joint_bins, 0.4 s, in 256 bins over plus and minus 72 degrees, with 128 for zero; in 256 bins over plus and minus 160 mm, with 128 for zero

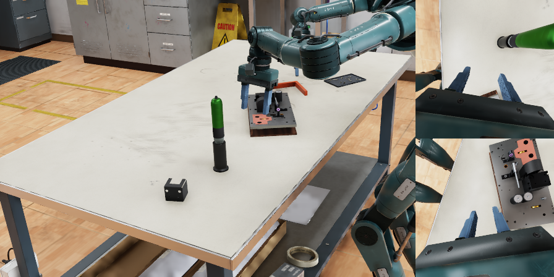R joints 71 35 -82 80 -77 78 -80, 475 -105 139, -25 41 -88, 86 51 0, 35. L joints 70 70 -76 110 -106 89 -54, 427 362 182, 7 12 -99, 100 -6 6, 63. Torso joints 425. Base. Camera -280 1661 776, 51 -75 -42, -84 -53 -7

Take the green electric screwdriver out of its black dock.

123 156 131 146 130 129 117 97 132 123 126 116 119 129 83 154 128 128 128 128
